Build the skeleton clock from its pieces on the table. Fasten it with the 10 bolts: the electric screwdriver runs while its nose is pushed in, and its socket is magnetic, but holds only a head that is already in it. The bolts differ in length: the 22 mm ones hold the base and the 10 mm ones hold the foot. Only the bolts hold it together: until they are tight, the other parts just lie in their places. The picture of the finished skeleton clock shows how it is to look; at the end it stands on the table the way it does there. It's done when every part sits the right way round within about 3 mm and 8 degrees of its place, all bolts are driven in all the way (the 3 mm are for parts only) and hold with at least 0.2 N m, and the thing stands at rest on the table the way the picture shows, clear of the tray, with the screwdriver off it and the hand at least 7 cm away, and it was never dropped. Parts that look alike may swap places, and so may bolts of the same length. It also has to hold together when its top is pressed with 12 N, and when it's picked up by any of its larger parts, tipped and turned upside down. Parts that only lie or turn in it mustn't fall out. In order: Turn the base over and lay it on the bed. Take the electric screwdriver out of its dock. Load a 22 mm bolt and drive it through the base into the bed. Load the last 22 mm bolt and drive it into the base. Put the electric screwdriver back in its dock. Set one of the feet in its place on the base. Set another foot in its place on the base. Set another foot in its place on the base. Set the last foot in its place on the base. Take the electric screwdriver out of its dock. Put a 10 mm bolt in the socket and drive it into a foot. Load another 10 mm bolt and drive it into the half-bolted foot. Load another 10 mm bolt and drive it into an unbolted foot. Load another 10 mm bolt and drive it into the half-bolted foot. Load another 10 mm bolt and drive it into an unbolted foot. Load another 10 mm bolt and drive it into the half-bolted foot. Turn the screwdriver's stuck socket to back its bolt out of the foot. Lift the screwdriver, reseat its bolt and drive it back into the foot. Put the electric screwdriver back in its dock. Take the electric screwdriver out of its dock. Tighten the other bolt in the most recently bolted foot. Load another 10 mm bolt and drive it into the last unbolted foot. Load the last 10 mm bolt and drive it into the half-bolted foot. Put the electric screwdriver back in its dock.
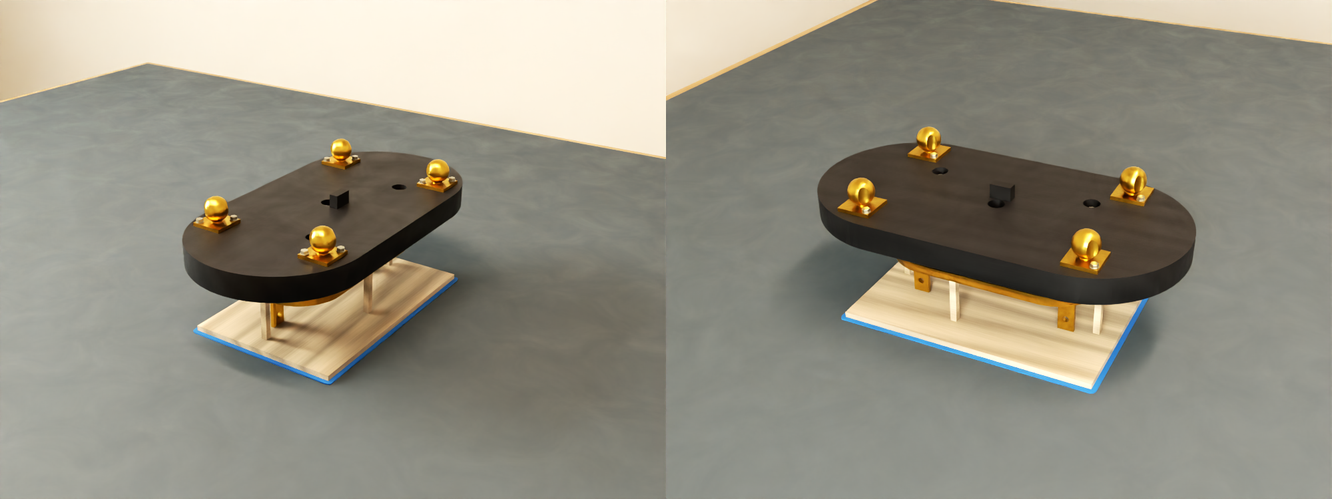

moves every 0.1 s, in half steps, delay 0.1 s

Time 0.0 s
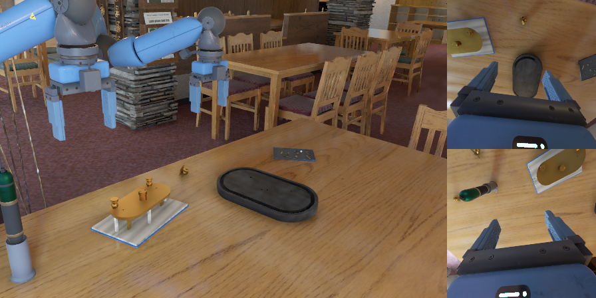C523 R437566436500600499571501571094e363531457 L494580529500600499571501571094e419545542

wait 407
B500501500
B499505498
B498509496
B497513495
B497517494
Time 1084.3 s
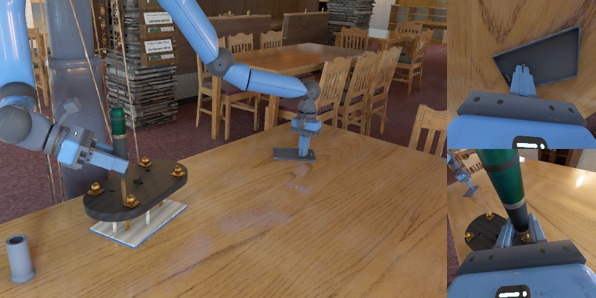C523 R451590452590541516517500402030e368573516 L579639588501600498419502558002e502559589

hold
hold
hold
R503518504498500502500
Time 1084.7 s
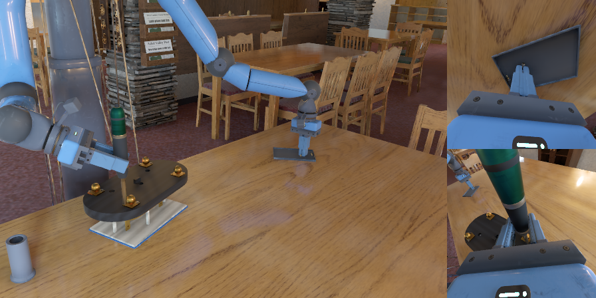C523 R451590452590541516517501402030e368573516 L579639588501600498419502558002e502559589

hold
hold
hold
hold
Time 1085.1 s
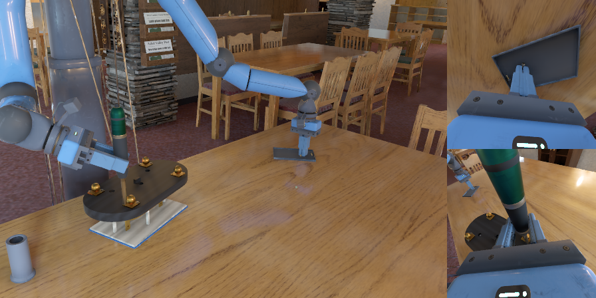C523 R451590452590541516517501401030e368573516 L579639588501600498419502558002e502559589

hold
hold
hold
hold
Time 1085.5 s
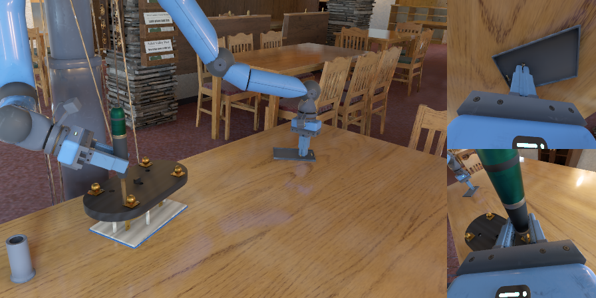C523 R451590452590541516517501401030e368573516 L579639588501600498419502558002e502559589

hold
hold
hold
hold
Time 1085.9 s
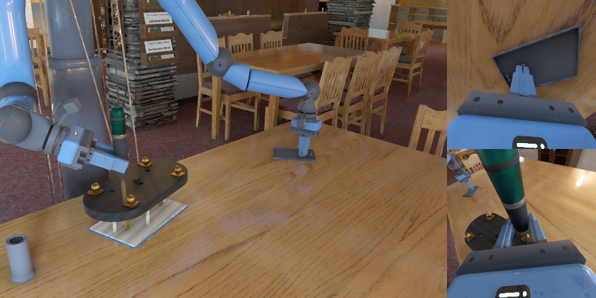C523 R451590452590541516517501401030e368573516 L579639588501600498419502558002e502559589

hold
hold
hold
hold
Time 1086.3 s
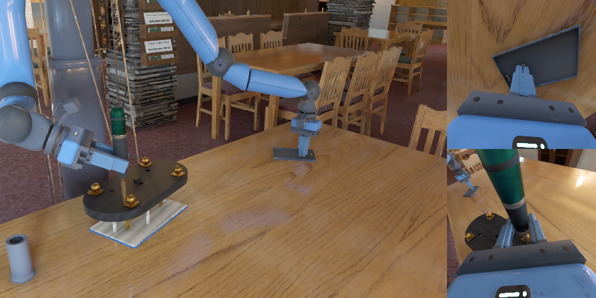C523 R451590452590541516517501401030e368573516 L579639588501600498419502558002e502559589

hold
hold
hold
hold
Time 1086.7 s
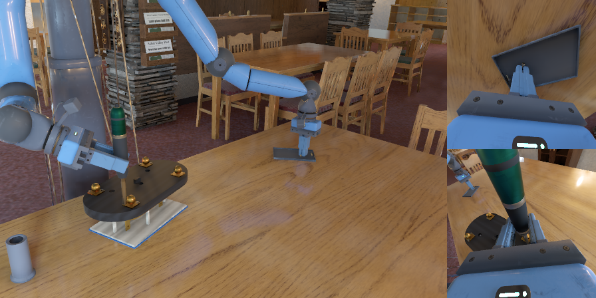C523 R451590452590541516517501401030e368573516 L579639588501600498419502558002e502559589

hold
hold
hold
hold
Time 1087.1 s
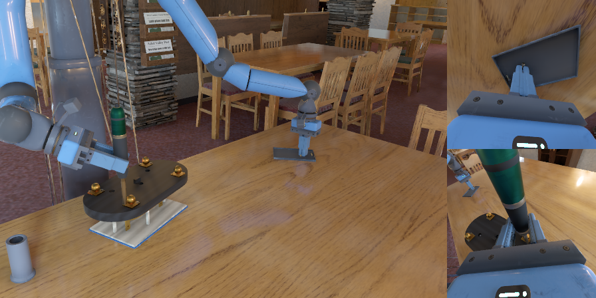C523 R451590452590541516517501401030e368573516 L579639588501600498419502558002e502559589

hold
hold
hold
hold
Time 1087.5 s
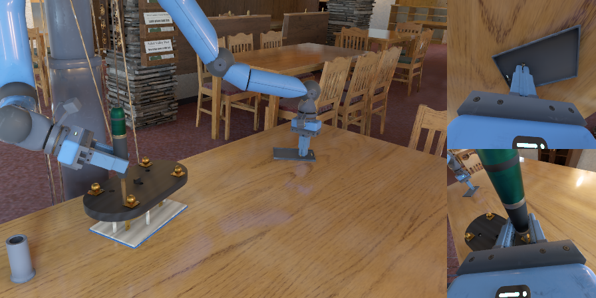C523 R451590452590541516517501401030e368573516 L579639588501600498419502558002e502559589

hold
hold
hold
hold
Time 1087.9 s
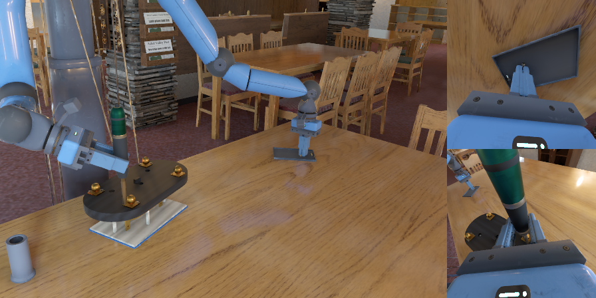C523 R451590452590541516517501401030e368573516 L579639588501600498419502558002e502559589

hold
hold
hold
hold
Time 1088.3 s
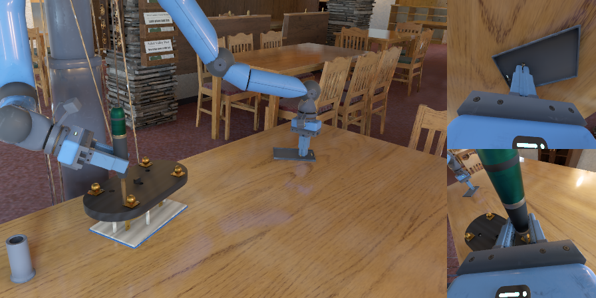C523 R451590452590541516517501401030e368573516 L579639588501600498419502558002e502559589

hold
hold
hold
hold
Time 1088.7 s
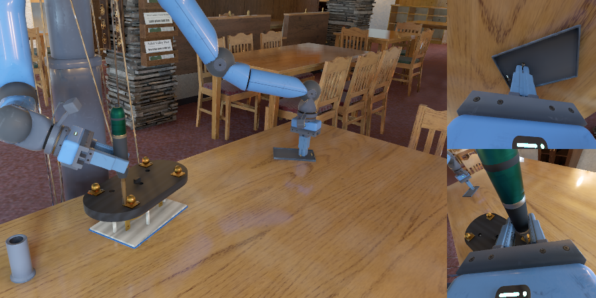C523 R451590452590541516517501401030e368573516 L579639588501600498419502558002e502559589

hold
hold
hold
hold
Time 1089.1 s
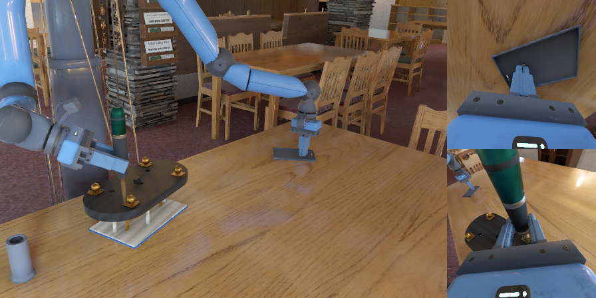C523 R451590452590541516517501401030e368573516 L579639588501600498419502558002e502559589

hold
hold
hold
hold
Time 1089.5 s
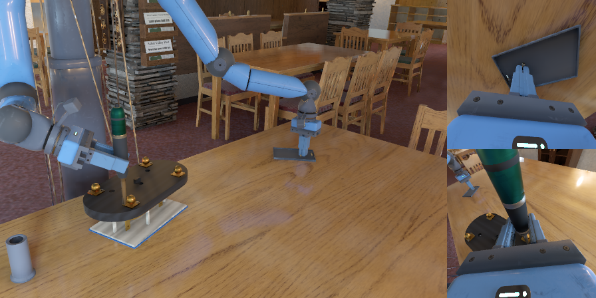C523 R451590452590541516517501401030e368573516 L579639588501600498419502558002e502559589

R503514506
R503510506
R503506506
R501502506
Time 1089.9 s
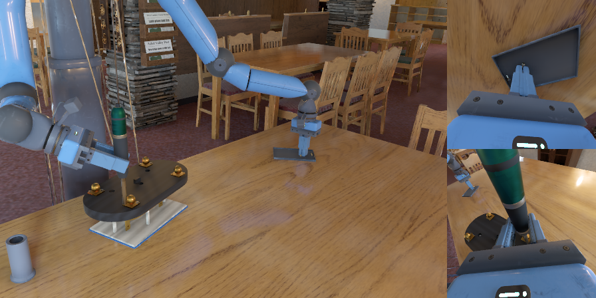C523 R451589452590542516517501401030e368573516 L579639588501600499419501558002e502559589

R501500506
R503498504
hold
R501500504
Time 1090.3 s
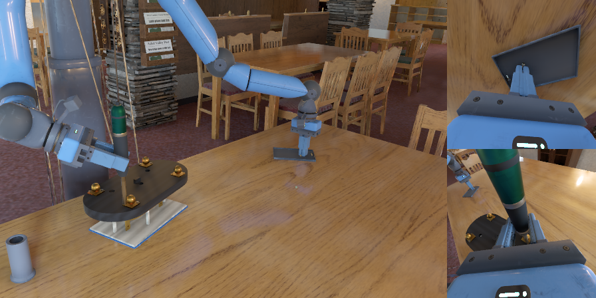C523 R451589452589542516517501401030e368573516 L579639588501600499419501558002e502559589

hold
hold
hold
hold
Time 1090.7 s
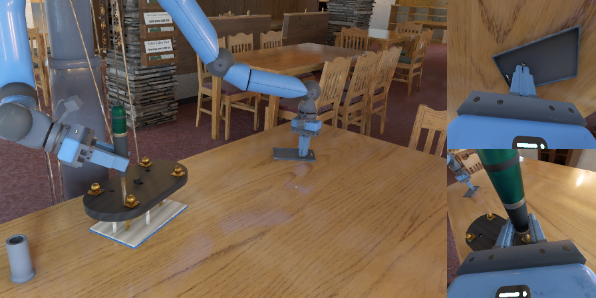C523 R451589452589542516517501401030e368573516 L579639588500600499419501558002e502559589

hold
hold
R501498504
hold
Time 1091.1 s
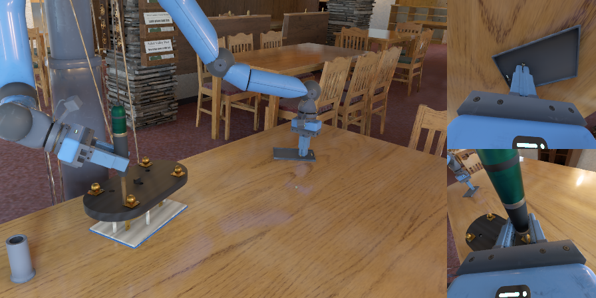C523 R451589452589542516517501401030e368573516 L579639588500600499419501558002e502559589

R501496506
hold
R499494506
hold
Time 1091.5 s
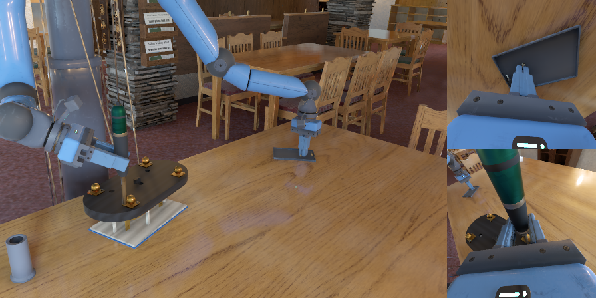C523 R451589452589542516517501401030e368573516 L579639588500600499419501558002e502559589

hold
R501496506 L500500502
hold
hold
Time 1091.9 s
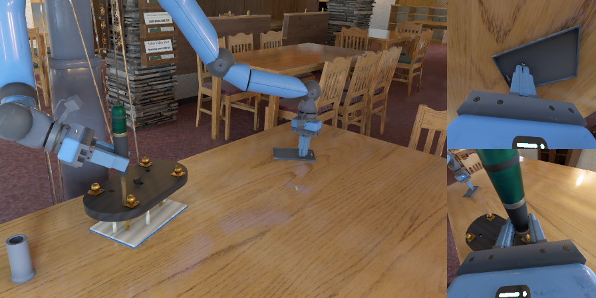C523 R451589452589542516517501401030e367573516 L579639588500600499419501558002e502559589

hold
hold
hold
hold
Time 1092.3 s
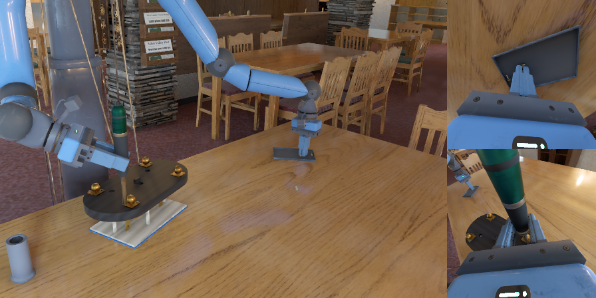C523 R451589452589542516517501401030e367573516 L579639588500600499419501558002e502559589

hold
hold
hold
hold
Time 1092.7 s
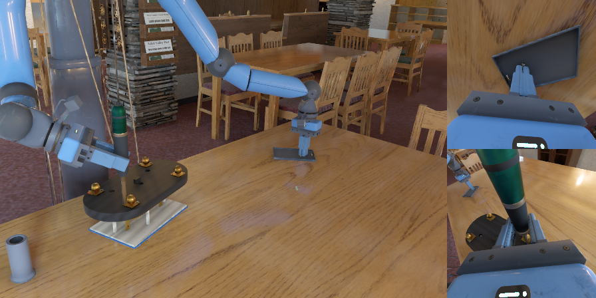C523 R451589452589542516517501401030e367573516 L579639588500600499419501558002e502559589

hold
hold
hold
hold
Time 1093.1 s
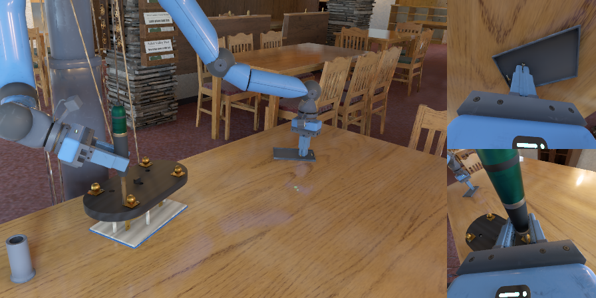C523 R451589452589542516517501401030e368573516 L579639588500600499419501558002e502559589

hold
hold
hold
hold
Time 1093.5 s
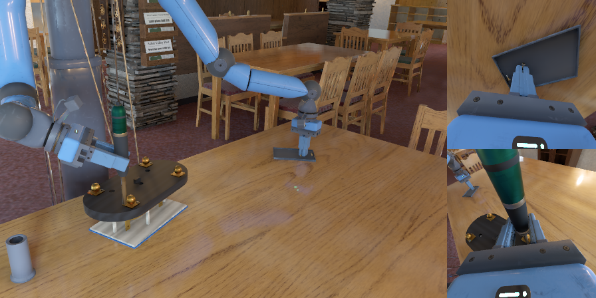C523 R451589452589542516517501401030e368573516 L579639588500600499419501558002e502559589

hold
hold
hold
hold
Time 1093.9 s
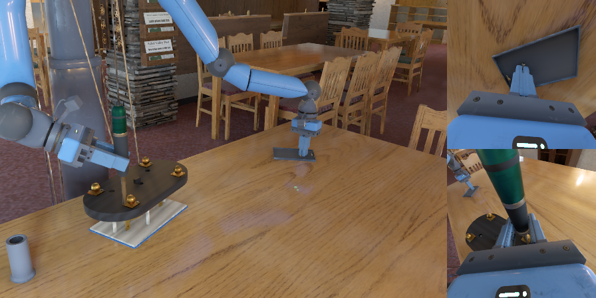C523 R451589452589542516517501401030e368573516 L579639588500600499419501558002e502559589

hold
hold
hold
hold
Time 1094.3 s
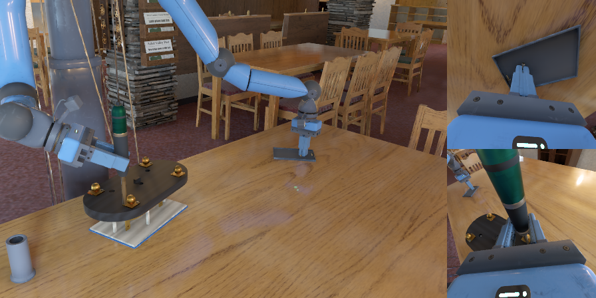C523 R451589452589542516517501401030e368573516 L579639588500600499419501558002e502559589

hold
hold
hold
hold
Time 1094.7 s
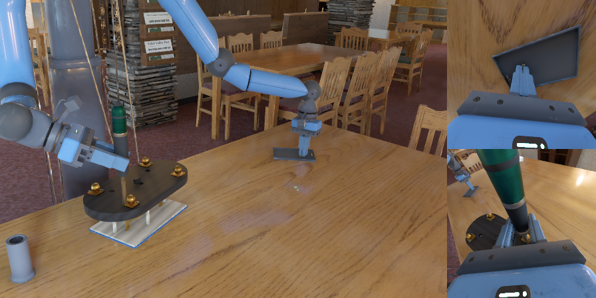C523 R451589452589542516517501401030e368573516 L579639588500600499419501558002e502559589

hold
hold
hold
hold
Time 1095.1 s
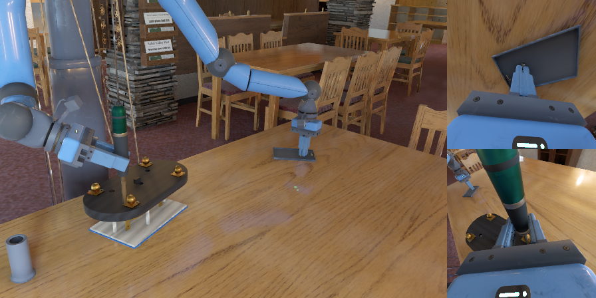C523 R451589452589542516517501401030e368573516 L579639588500600499419501558002e502559589

hold
hold
hold
hold
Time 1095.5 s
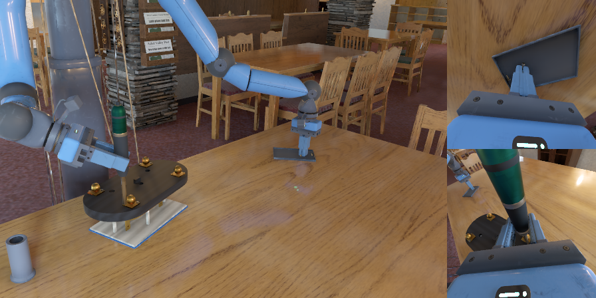C523 R451589452589542516517501401030e368573516 L579639588500600499419501558002e502559589

hold
hold
hold
hold
